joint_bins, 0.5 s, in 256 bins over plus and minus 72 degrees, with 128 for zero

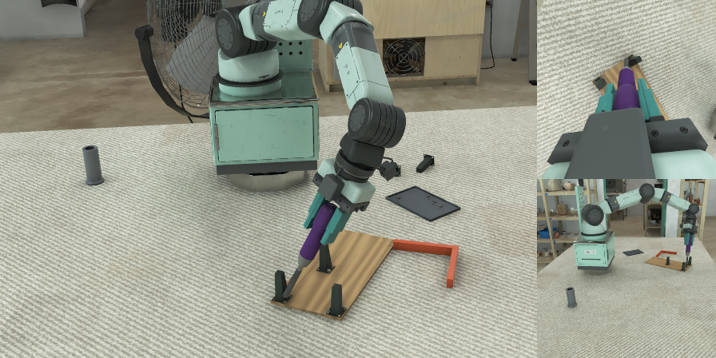R joints -31 69 -30 53 5 73 62, 601 88 168, -7 -42 -90, -73 -60 33, 35. Camera 1819 -7 840, -91 0 -42, 3 100 -4

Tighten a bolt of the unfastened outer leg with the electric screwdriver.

129 126 128 122 128 135 127 68
